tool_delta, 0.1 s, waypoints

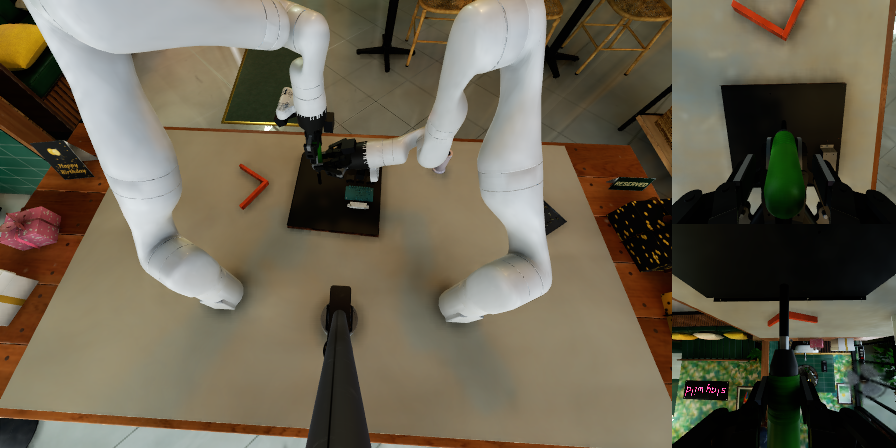R -43 641 530, -93 34 14, -14 0 -99, 31. L -57 592 532, 2 100 0, 14 0 99, 60. Camera 805, 0 89 45, 100 0 0

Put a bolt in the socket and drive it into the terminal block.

R500500500501500500490 L500500500
